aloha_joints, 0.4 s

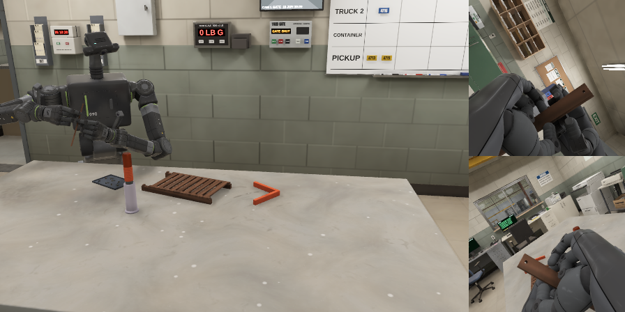R joints 78 64 -62 115 107 -17 47, 519 -103 287, -1 96 -27, 97 7 25, 16, tips 17 25 107, 17 68 107, 6 44 66, -10 43 58, -22 42 52. L joints 44 6 -44 98 111 1 12, 527 -131 267, -3 -92 39, -96 -8 -25, 7, tips 18 -31 106, 18 -62 109, 6 -45 63, -10 -43 56, -22 -42 51. Torso joints 182. Base. Camera 2183 -137 618, -88 36 -31, 38 93 -1
[0.763, 0.112, -0.765, 1.718, 1.929, 0.010, 0.209, 0.08, 0.018, -0.031, 0.106, 0.018, -0.062, 0.109, 0.006, -0.045, 0.063, -0.010, -0.043, 0.056, -0.022, -0.042, 0.051, 1.364, 1.115, -1.085, 2.009, 1.872, -0.289, 0.817, 0.16, 0.017, 0.025, 0.107, 0.017, 0.068, 0.107, 0.006, 0.044, 0.066, -0.010, 0.043, 0.058, -0.022, 0.042, 0.052, 0.182, 0.000, 0.000, 0.000]

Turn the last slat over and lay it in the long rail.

[0.751, 0.110, -0.753, 1.720, 1.924, -0.004, 0.206, 0.00, 0.018, -0.034, 0.104, 0.019, -0.055, 0.106, 0.006, -0.046, 0.063, -0.010, -0.043, 0.056, -0.021, -0.041, 0.052, 1.330, 1.130, -1.035, 2.002, 1.939, -0.317, 0.751, 0.19, 0.017, 0.024, 0.107, 0.017, 0.069, 0.107, 0.006, 0.044, 0.073, -0.010, 0.040, 0.065, -0.021, 0.040, 0.058, 0.182, 0.000, 0.000, 0.000]
